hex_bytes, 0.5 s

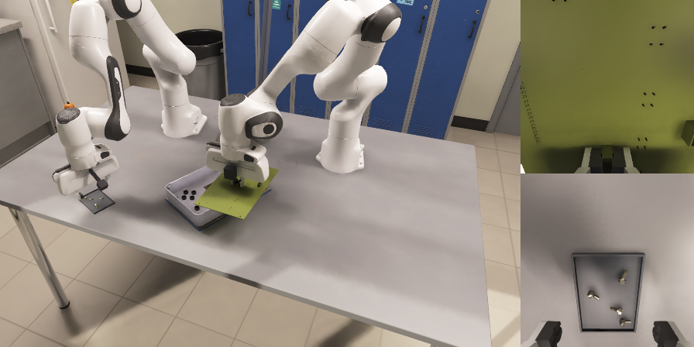R -569 824 1034, 0 100 0, -68 0 -73, 80. L -76 750 975, 1 100 0, 91 -1 -41, 7. Camera 880, 0 59 81, 100 1 0

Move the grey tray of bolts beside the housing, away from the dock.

80080080080080080000D9933F08AF80B7FCC3EFFF
